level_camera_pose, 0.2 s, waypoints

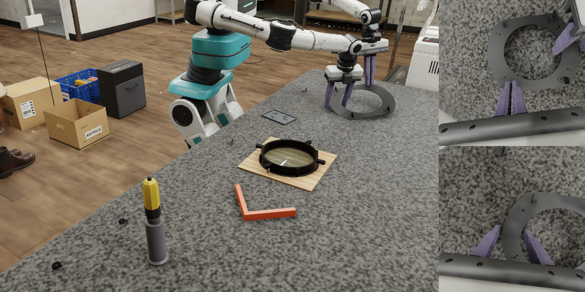R 461 619 1430, -2 98 21, 99 0 13, 62. L 617 560 1525, 13 99 -11, -99 12 -11, 5. Base. Camera 1400, 0 49 87, 100 0 0
R615655607498598521599500513062 L654640631513599489401512489005 B500500500

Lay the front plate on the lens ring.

R615655607498598521599499513062
